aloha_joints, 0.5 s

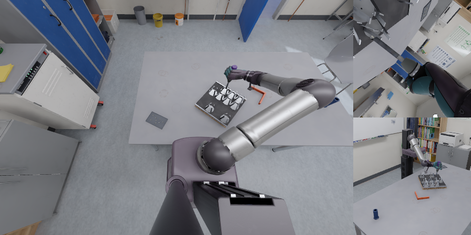R joints 58 68 34 73 -130 -68 -42, 651 -183 245, 94 32 -12, -34 92 -20, 0, tips 36 66 101, 20 36 70, 6 35 70, -9 31 65, -21 30 63. Torso joints 741. Base. Camera 4 152 844, 41 1 -91, 1 -100 0
[1.014, 1.186, 0.585, 1.266, -2.264, -1.191, -0.736, 0.00, 0.036, 0.066, 0.101, 0.020, 0.036, 0.070, 0.006, 0.035, 0.070, -0.009, 0.031, 0.065, -0.021, 0.030, 0.063, 0.741, 0.000, 0.000, 0.000]

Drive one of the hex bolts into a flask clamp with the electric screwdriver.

[1.397, 1.175, 0.776, 1.740, -1.769, -0.749, -1.215, 0.00, 0.035, 0.070, 0.099, 0.021, 0.044, 0.055, 0.005, 0.043, 0.057, -0.011, 0.041, 0.055, -0.021, 0.039, 0.048, 0.740, 0.000, 0.000, 0.000]
